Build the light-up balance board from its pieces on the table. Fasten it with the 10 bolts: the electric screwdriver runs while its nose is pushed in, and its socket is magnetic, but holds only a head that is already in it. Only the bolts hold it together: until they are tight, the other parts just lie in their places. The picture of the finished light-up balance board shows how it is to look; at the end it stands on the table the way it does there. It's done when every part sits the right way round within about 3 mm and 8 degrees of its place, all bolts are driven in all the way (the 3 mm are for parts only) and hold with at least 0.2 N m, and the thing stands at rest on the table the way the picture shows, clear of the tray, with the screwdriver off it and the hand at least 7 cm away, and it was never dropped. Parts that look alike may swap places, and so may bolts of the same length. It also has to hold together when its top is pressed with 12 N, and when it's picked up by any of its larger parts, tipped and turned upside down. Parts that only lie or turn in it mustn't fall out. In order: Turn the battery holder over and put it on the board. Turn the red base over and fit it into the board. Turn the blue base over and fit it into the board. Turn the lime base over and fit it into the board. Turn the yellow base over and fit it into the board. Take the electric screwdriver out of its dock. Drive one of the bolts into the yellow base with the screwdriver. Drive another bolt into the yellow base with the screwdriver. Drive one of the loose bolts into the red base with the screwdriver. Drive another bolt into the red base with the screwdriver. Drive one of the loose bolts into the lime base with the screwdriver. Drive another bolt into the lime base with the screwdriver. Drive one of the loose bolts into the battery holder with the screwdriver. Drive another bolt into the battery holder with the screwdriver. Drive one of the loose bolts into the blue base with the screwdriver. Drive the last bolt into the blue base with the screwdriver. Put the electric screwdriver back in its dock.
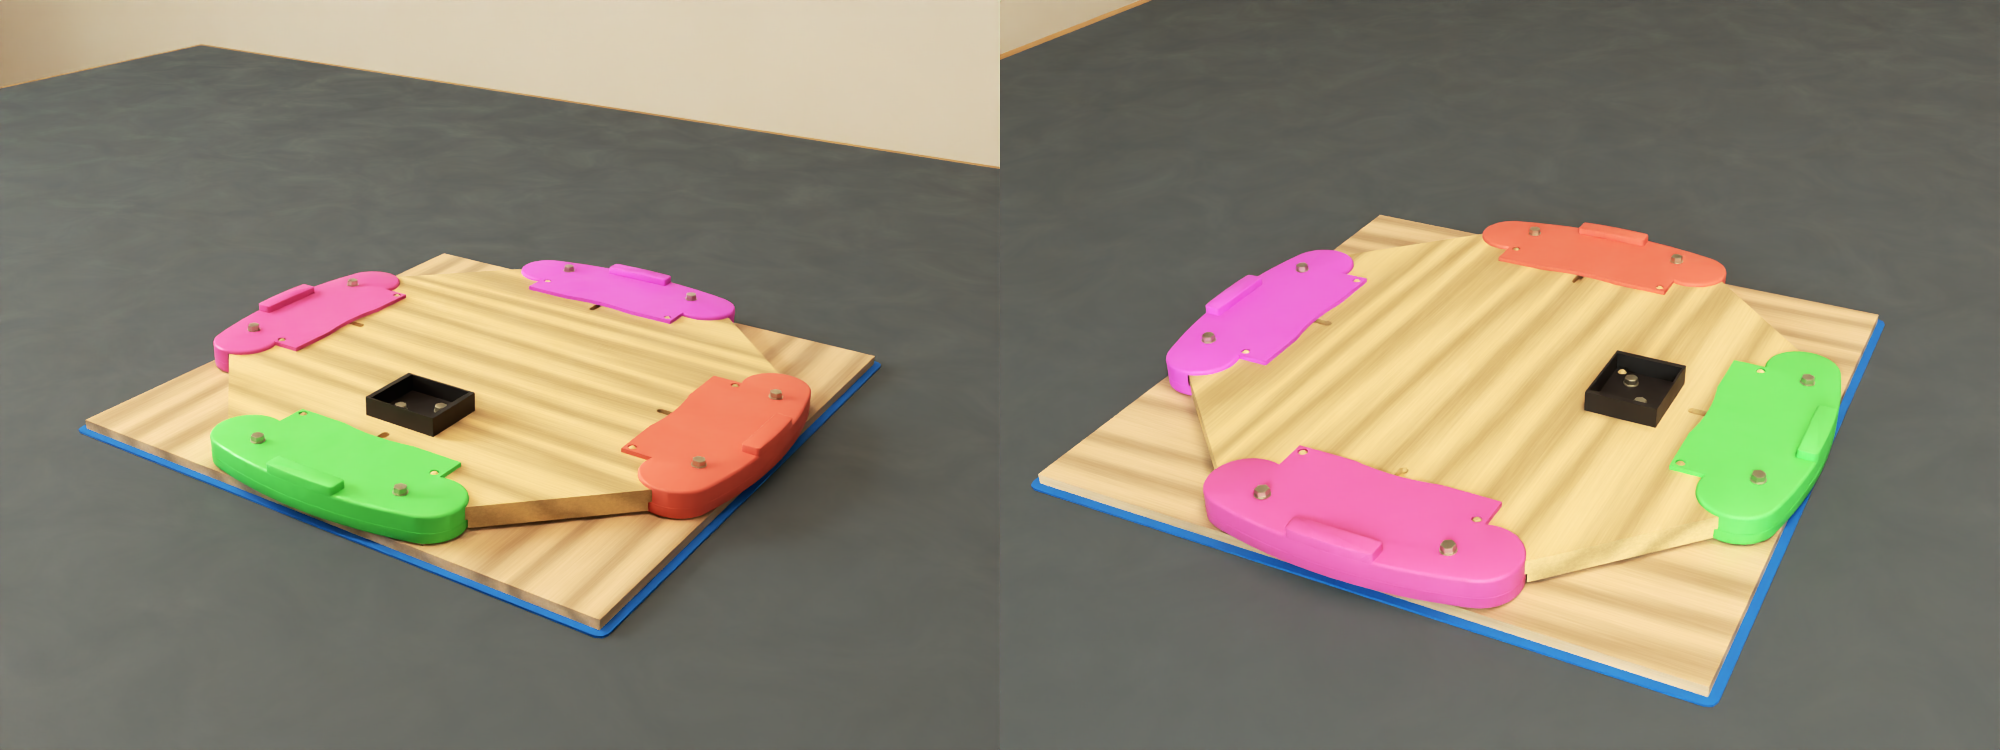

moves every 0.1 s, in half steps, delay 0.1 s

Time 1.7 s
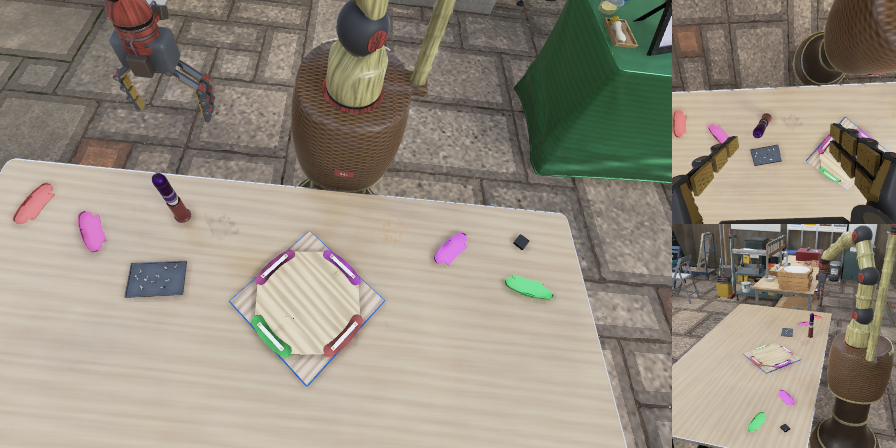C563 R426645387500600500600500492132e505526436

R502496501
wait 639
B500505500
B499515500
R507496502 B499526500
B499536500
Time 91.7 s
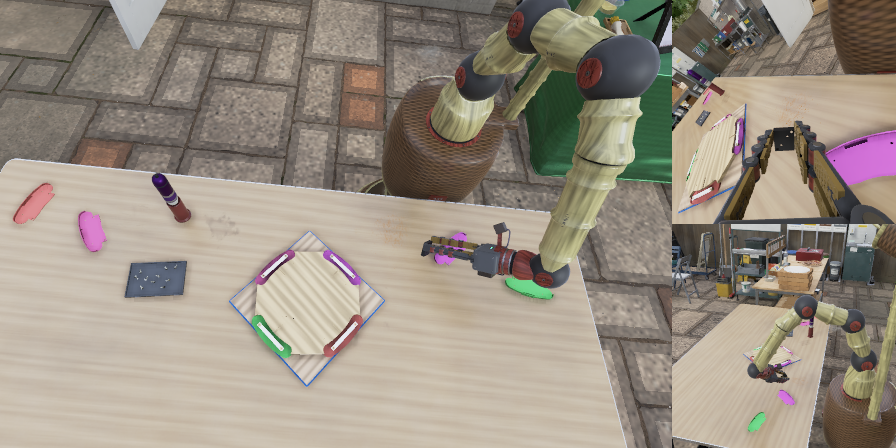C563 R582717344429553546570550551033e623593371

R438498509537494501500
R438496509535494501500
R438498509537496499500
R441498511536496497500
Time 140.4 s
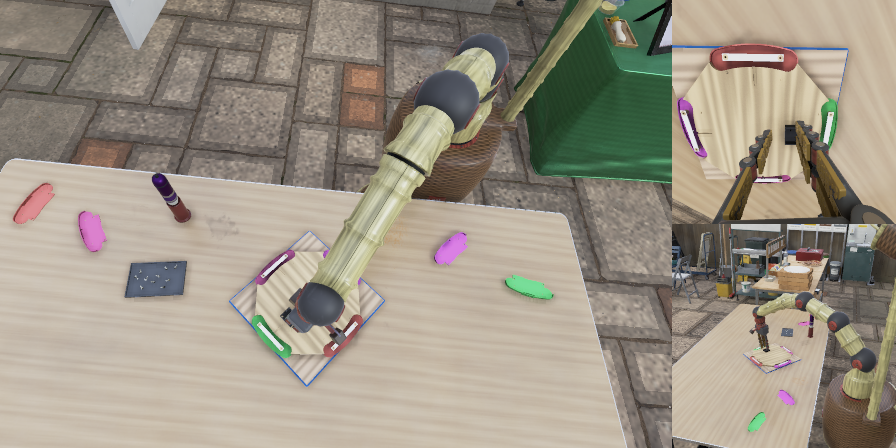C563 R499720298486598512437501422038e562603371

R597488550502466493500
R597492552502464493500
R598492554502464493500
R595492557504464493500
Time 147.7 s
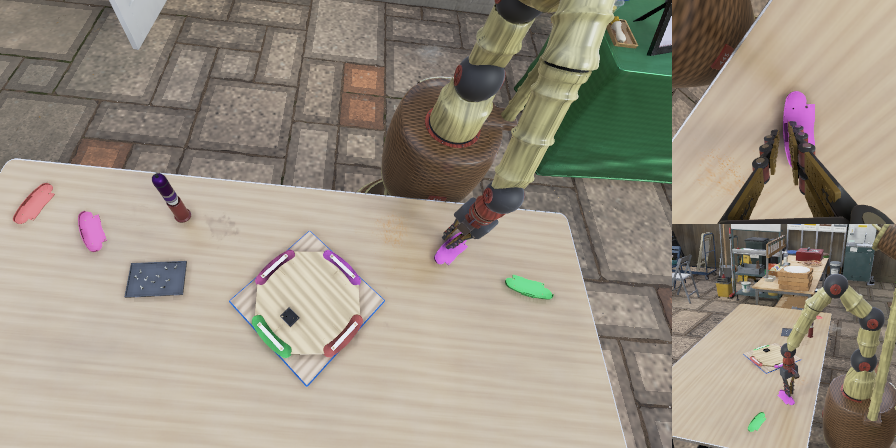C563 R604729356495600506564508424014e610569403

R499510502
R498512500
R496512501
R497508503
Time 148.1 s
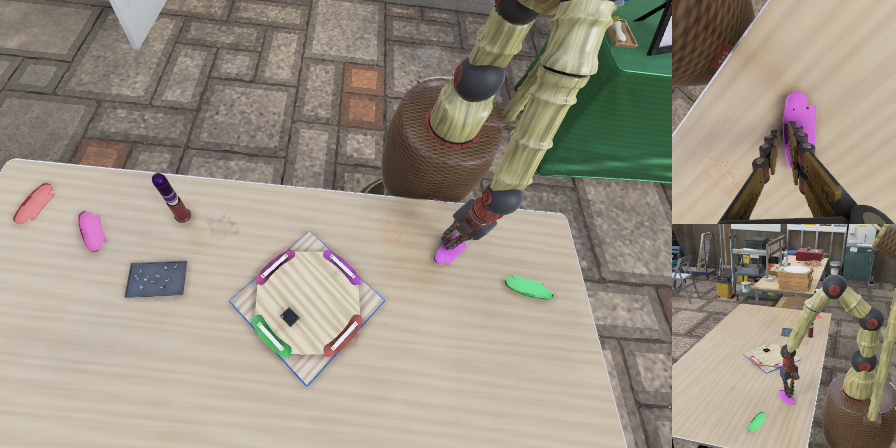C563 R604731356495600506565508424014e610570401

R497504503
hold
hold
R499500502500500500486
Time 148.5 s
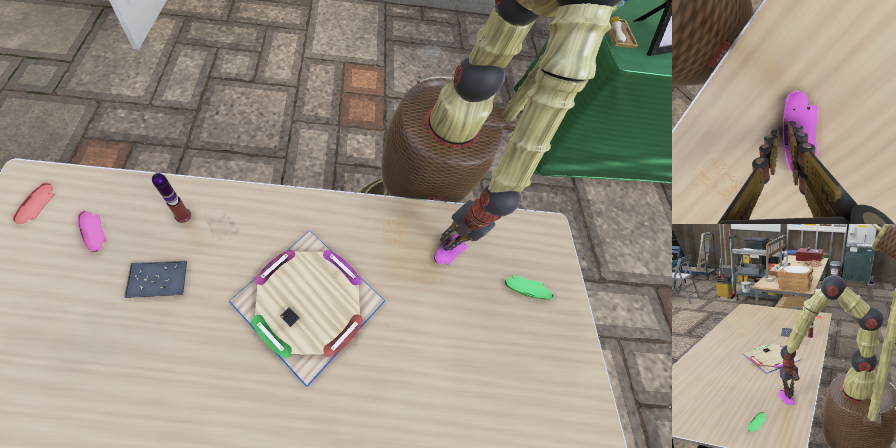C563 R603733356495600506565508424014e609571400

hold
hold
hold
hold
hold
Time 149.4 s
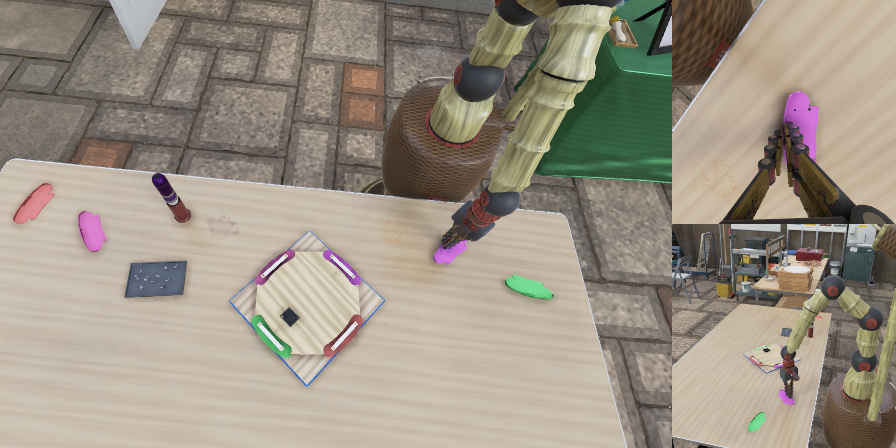C563 R603733356495600506565508424003e609571400

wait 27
R498494500
R498486500
R498474500
R496462501500502500500
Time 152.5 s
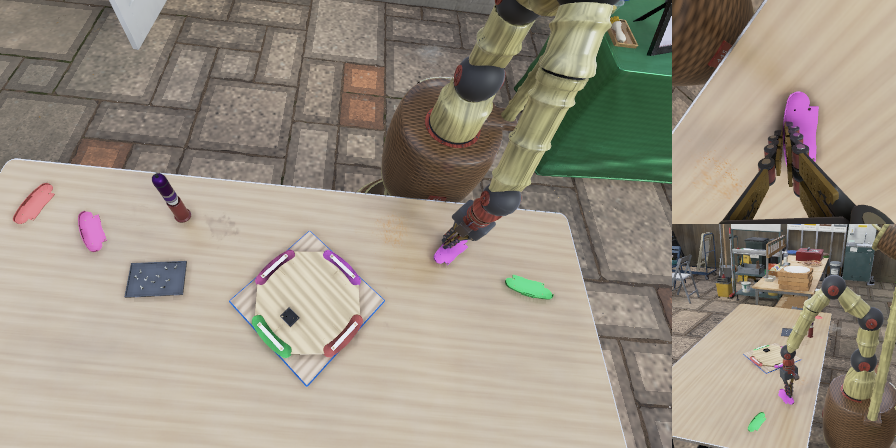C563 R603731356495600506565508424003e609571401

R488456503500506500500
R477456506500512500500
R465464509500520500500
R456474507500528500500
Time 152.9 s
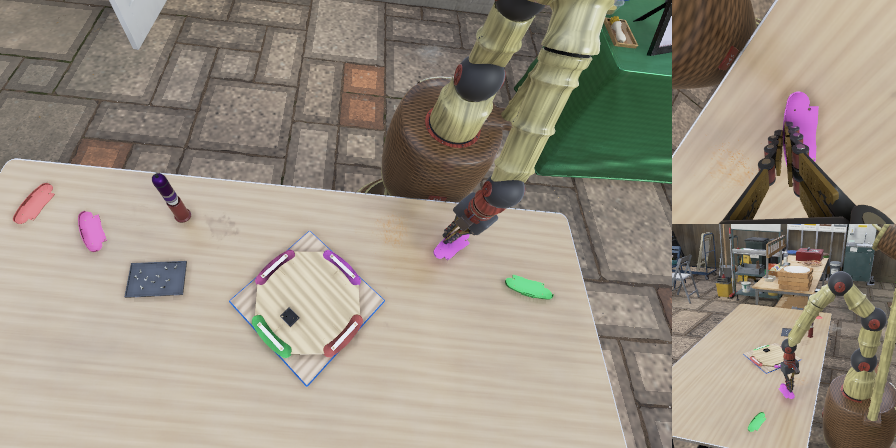C563 R599722356495600506558508419003e608566409

R449484509500534500500
R447490509500536502500
R445492512500538502500
R444492514500538502500
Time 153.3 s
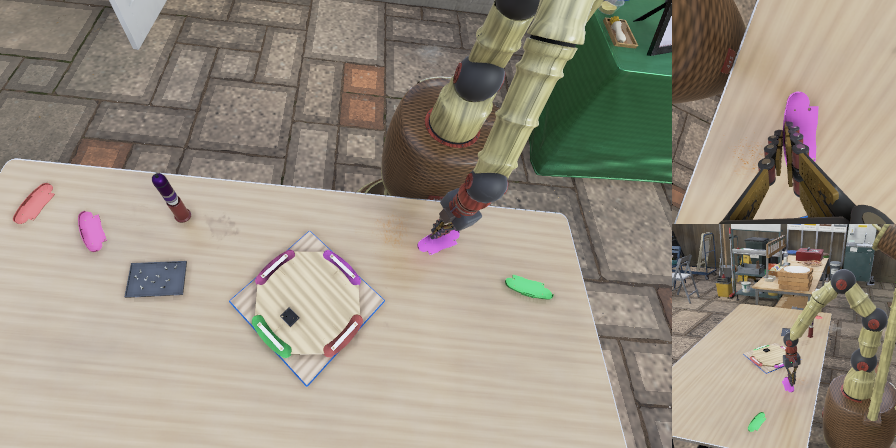C563 R590720358497600507539508408003e605565411

R444492516500536502500
R444494516499536502500
R444494514499536502500
R444496516500536502500
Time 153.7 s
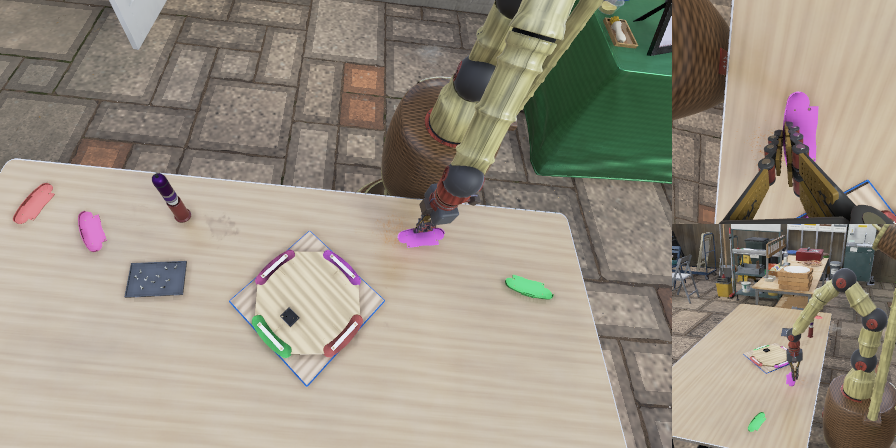C563 R578719361499600507512507401003e600565412

R443496518500538502500
R443494520500538502500
R446492522500536502500
R446494524500536502500
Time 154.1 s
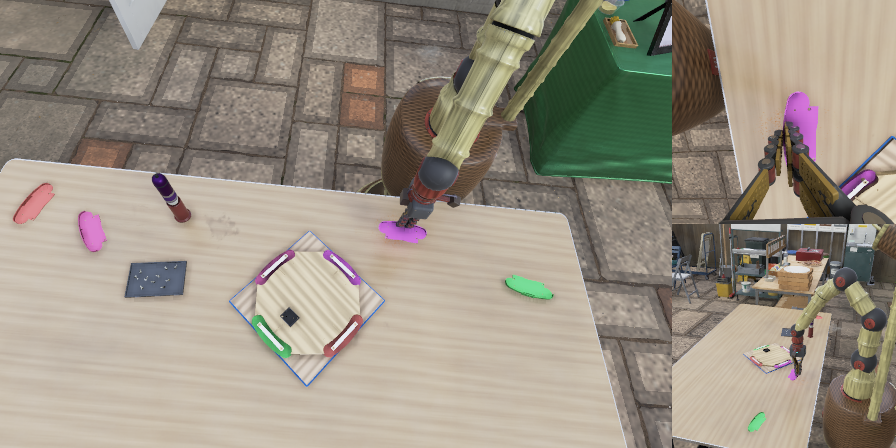C563 R566719364501600507485507401003e595565414

R446498524500536502500
R446500522500536502500
R448498521500538502500
R448496523500538500500
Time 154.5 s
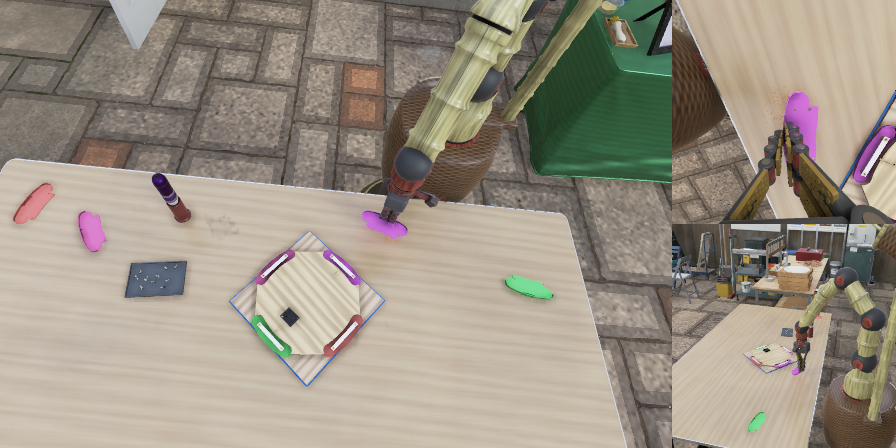C563 R553719369503600507456508411003e588566415

R447496526500536500500
R447498528500536502500
R449498527500536502500
R450500525500536502500
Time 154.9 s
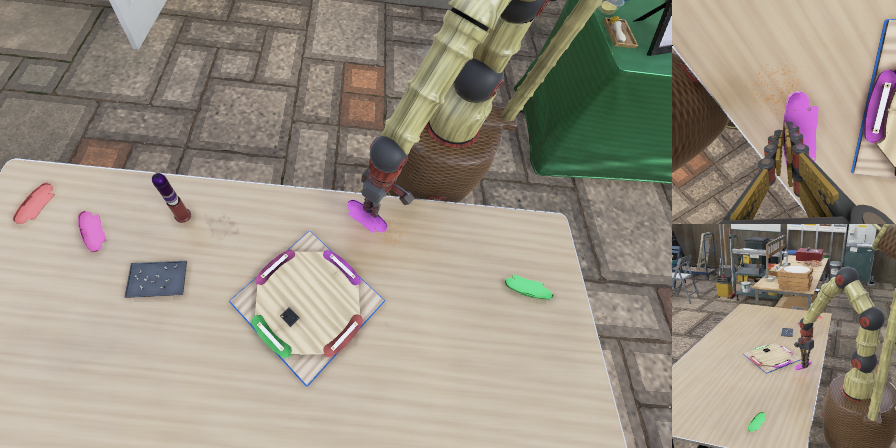C563 R543719374505600506436508424003e583567416

R451500527500536502500
R453500528500536502500
R453498528500538500500
R454500530500538500500
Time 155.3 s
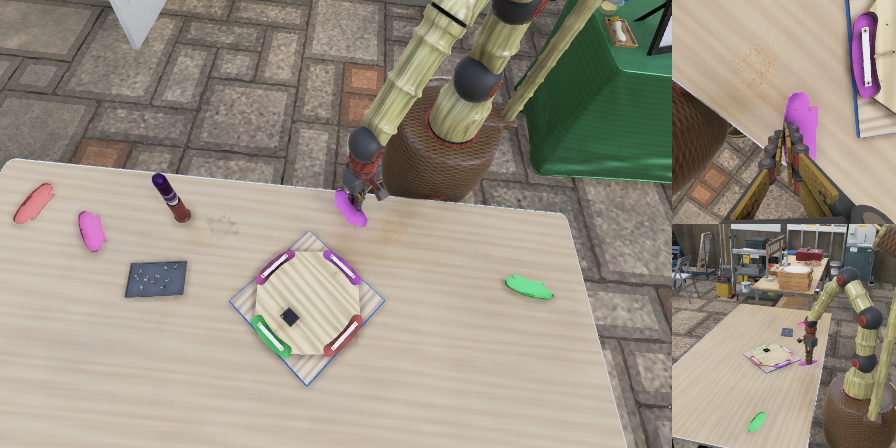C563 R532719379507600504418508444003e578568418

R454502530500536500500
R458500529500536502500
R458500531500536502500
R458502531500536500500
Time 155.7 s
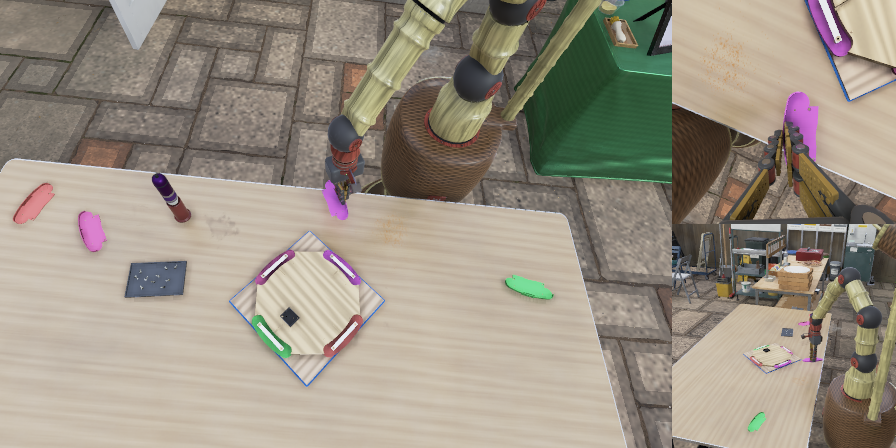C563 R521720386508600502405508471003e571570421

R458504529500536500500
R459504527502534500500
R467510525502530500500
R474520521500526500500
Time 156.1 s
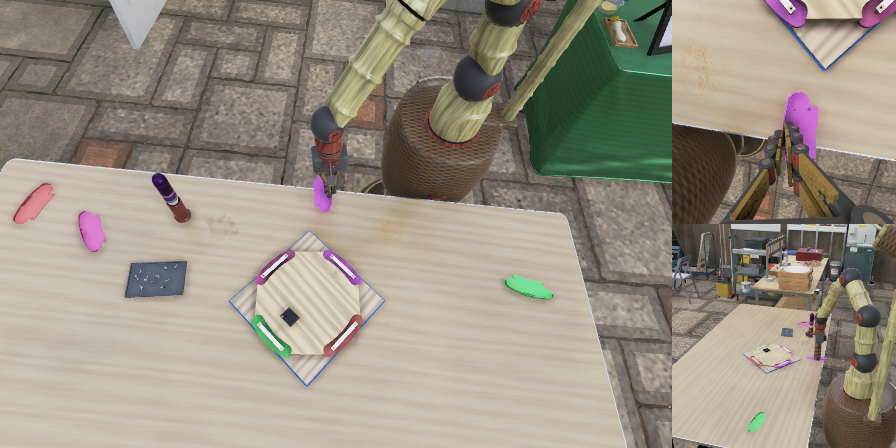C563 R513722391510600500401510493003e566571422

R483528515500518502500
R492532508500510502500
R497526503
R500518502
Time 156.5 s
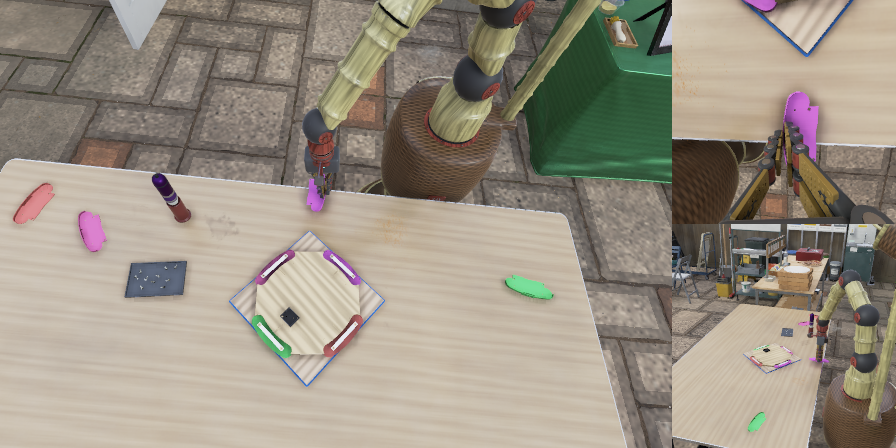C563 R510728393510600499401510505003e560575422

R502508501
R502502501
hold
hold
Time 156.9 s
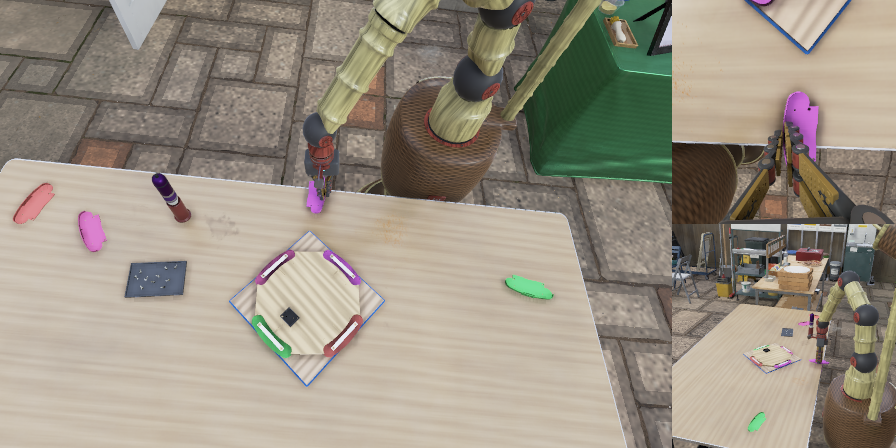C563 R509731393509600499401509504003e558577421

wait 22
R502500501498502500500
R504506501
R504508501499500502500
R502508501499500502514
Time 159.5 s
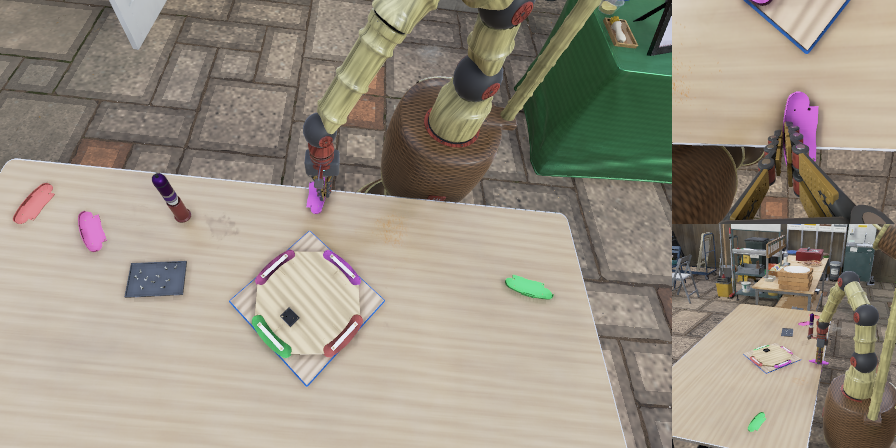C563 R510732393509600498401509505003e558577421

R502504501500500500508
R502500501500500500500
hold
hold
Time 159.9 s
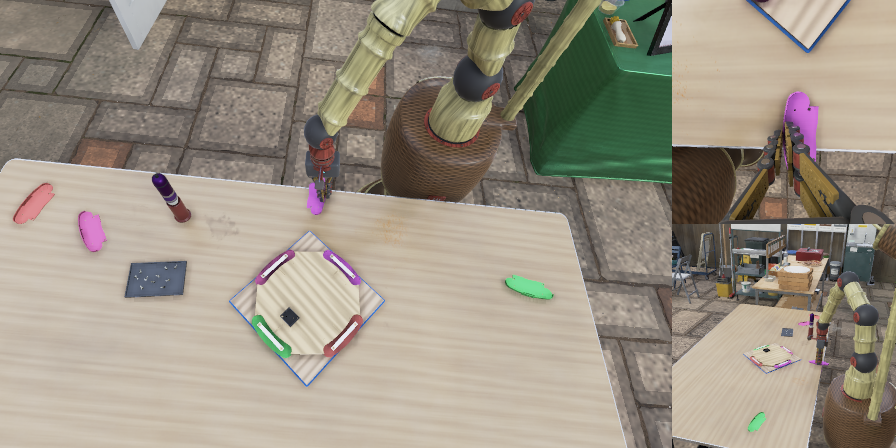C563 R510733393508600498400508505007e557578421

hold
hold
hold
hold
hold
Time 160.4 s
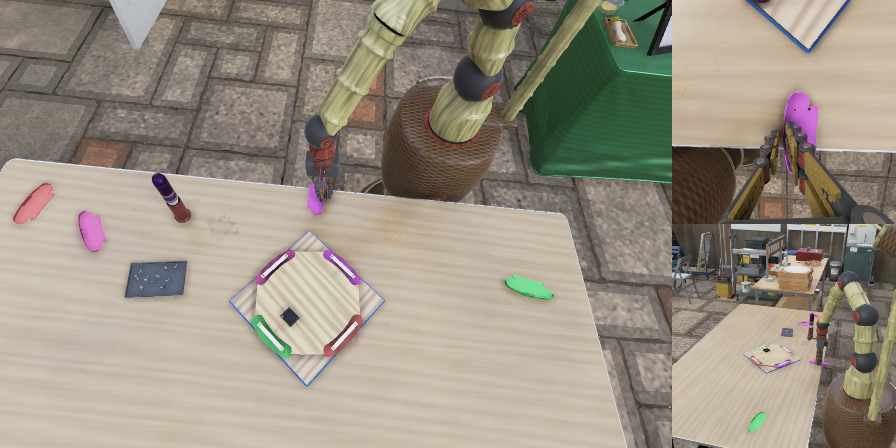C563 R510733393508600498400508505013e558578421

hold
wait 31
R500498502
R500492502
R500484502
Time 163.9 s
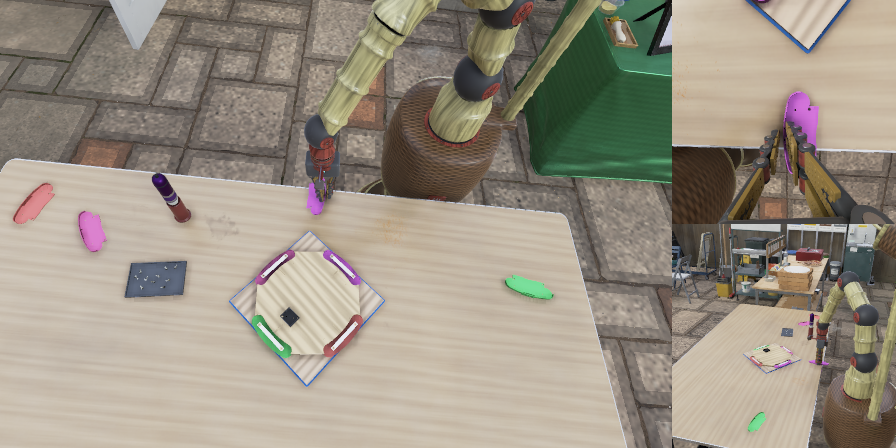C563 R510733393508600498400508505014e558578421

R501472504500502498500
R501464506499506494510
R500464508499510488500
R497468513500516482500
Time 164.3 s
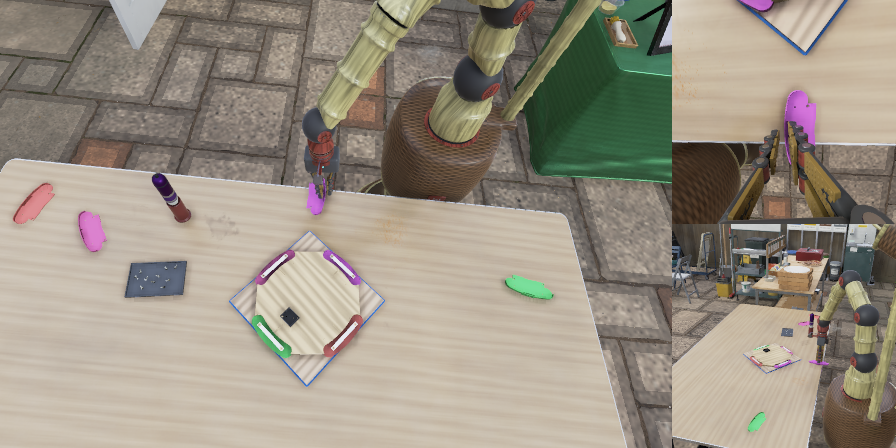C563 R510727394511599497401511508014e559575423

R498478517499520478500
R499486519496522474500
R501490520495524472500
R499492521495526472500
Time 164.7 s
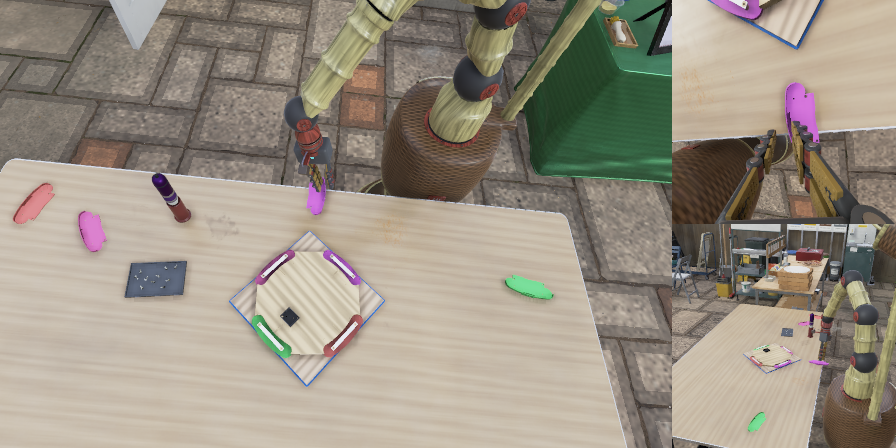C563 R509723397529595492408530524024e553577426

R499492521494524475500
R499492521492524475500
R499494521491526473500
R500496518489526474500
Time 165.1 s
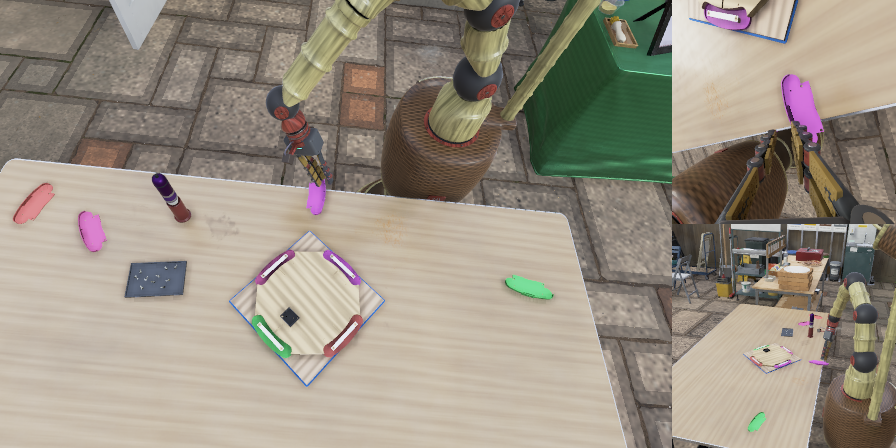C563 R508722401542589482419546536024e546581430

R500496518488524476500
R500496518488524476500
R500498518486526477500
R499500519486526479500
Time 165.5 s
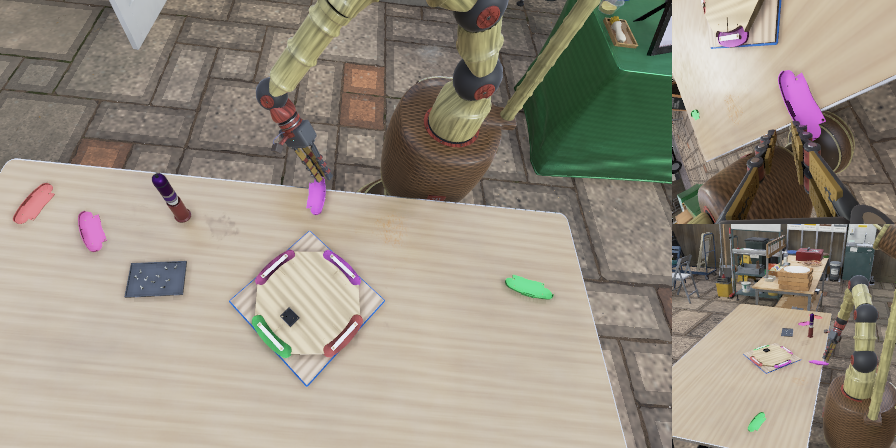C563 R508722405553578466436563545024e538586437

R499498519484526479500
R499498519483526480500
R499500519483526480500
R499504519483528482500
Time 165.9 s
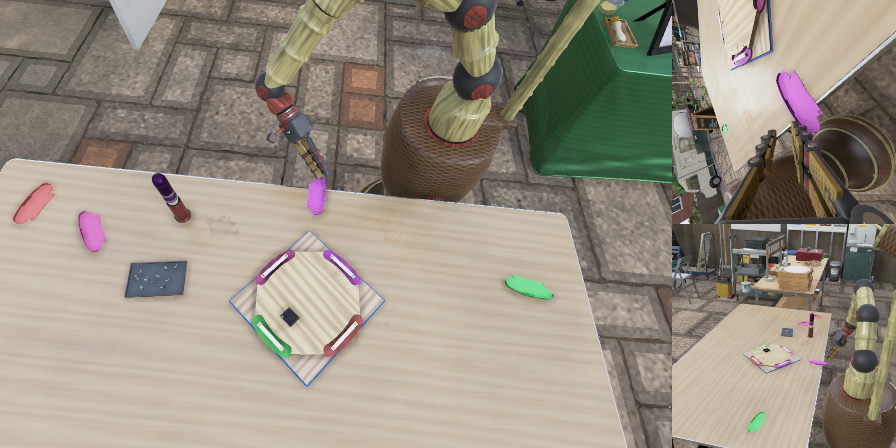C563 R507722408555564447456577547024e532593445

R499504519482528484500
R501504520480528484500
R499504519480528484500
R499506519480528484500
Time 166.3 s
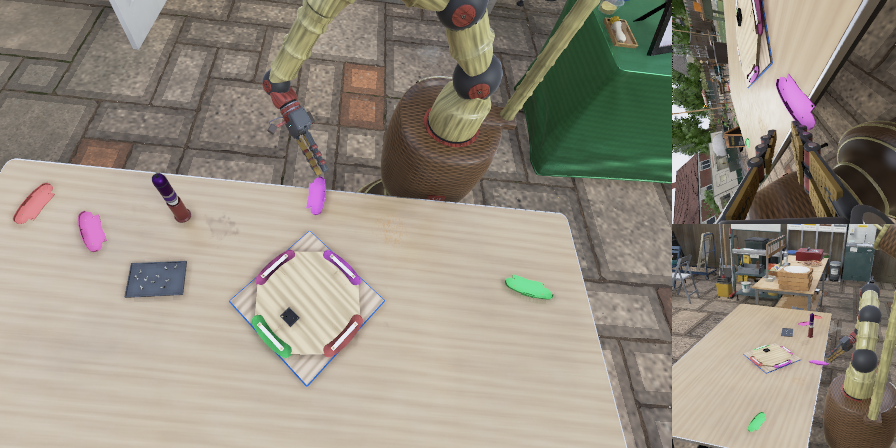C563 R506724412550549428476587542024e527599455

R496504517480528486500
R496506517479530489500
R498508517479530491500
R500510518479530491500
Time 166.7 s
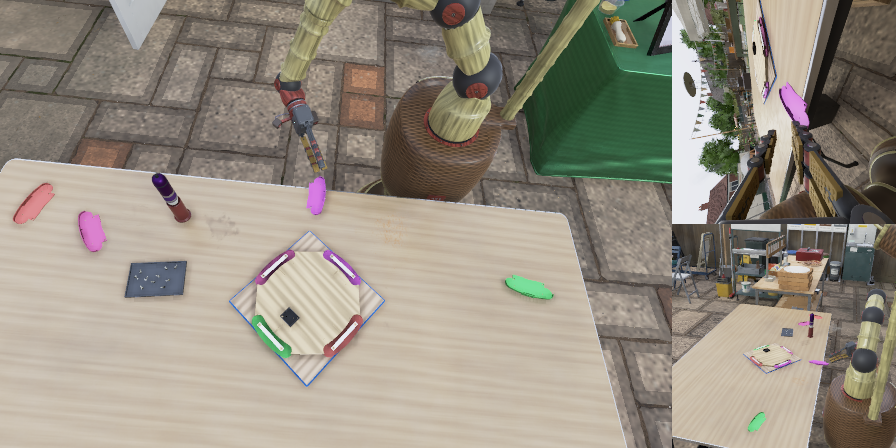C563 R505725416536533413492594532024e524607466

R499510519479530491500
R497512519480532493500
R497512519480532495500
R496512517480530495500
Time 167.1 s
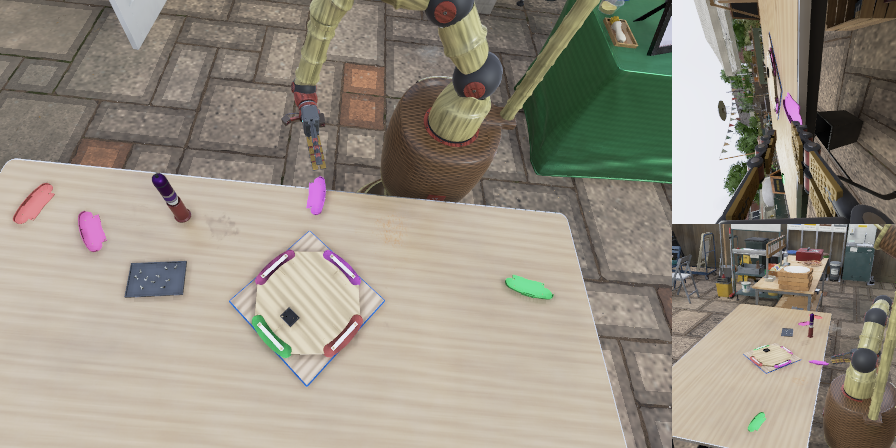C563 R504728420517517403503598518024e524616476

R498516515480528495500
R495518512483528498500
R497524503487522499500
R498528492491516498500
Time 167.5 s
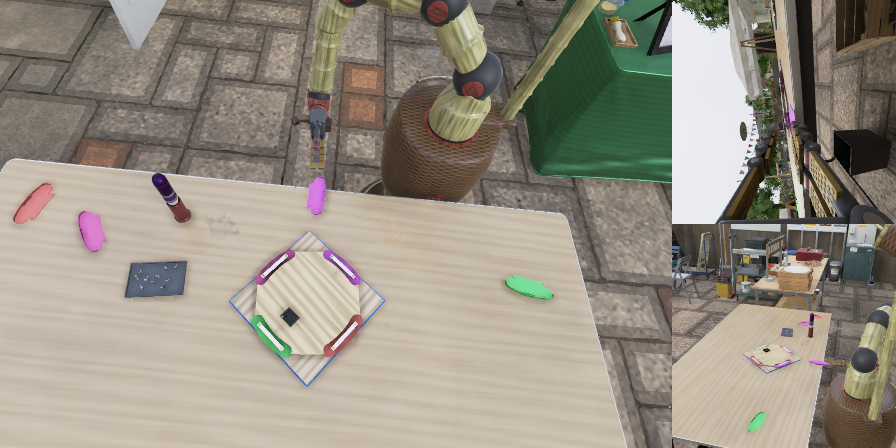C563 R502732424497503400508600503024e524626484

R498528484494508500500
R499524480498504500500
R500512482
R501502485
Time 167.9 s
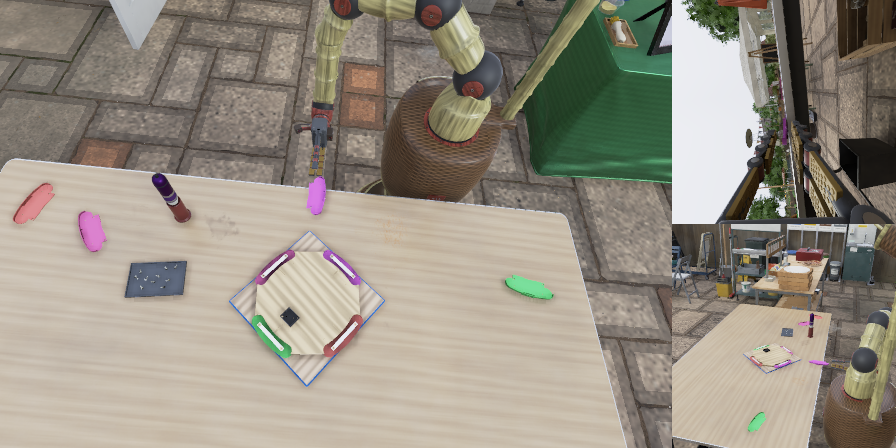C563 R502738421492500400509600499024e522635485

R502498493
hold
hold
hold
hold
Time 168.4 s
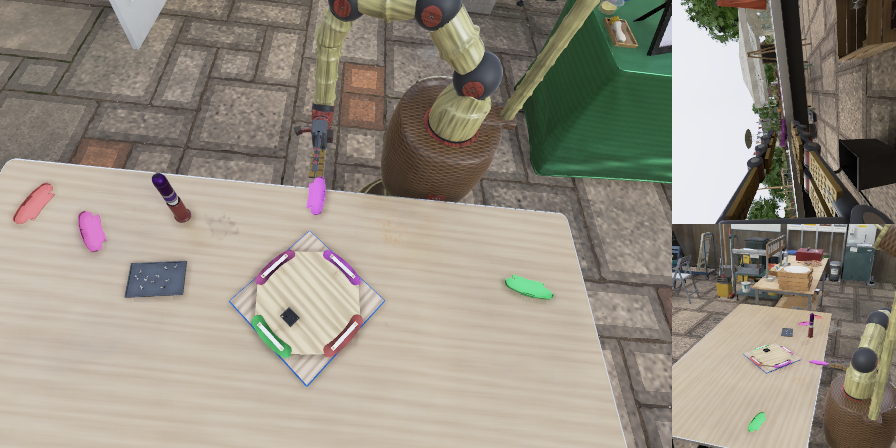C563 R502738419492500400509600499024e521635483

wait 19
R501498496
R502498491
R502498483
R501498473
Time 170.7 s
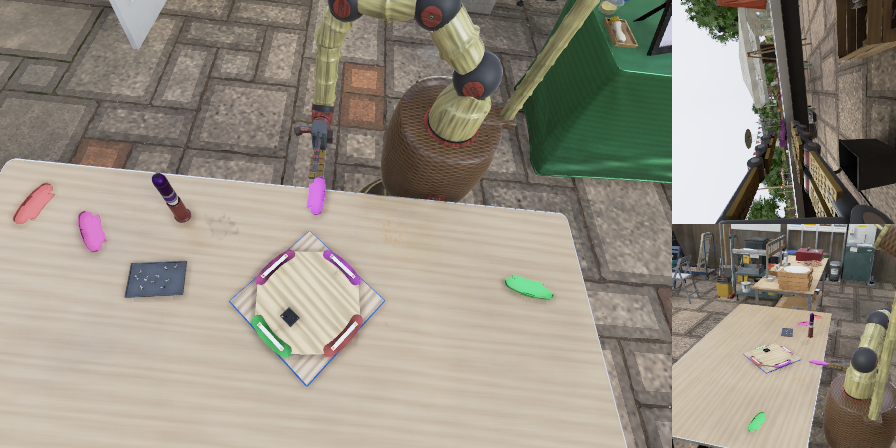C563 R502739418492500400509600499024e521635483

R500498465
R499496463
R500496465
R501496473
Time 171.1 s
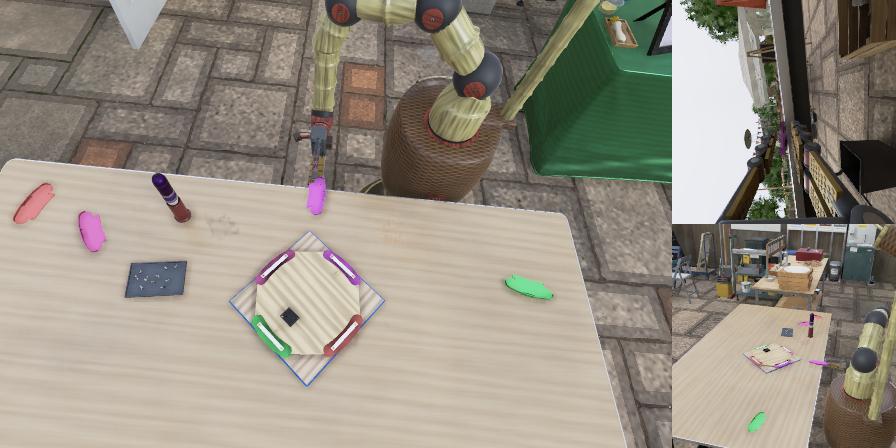C563 R501738411492500400508600499024e519635478

R502498483
hold
hold
R500496502500500498476
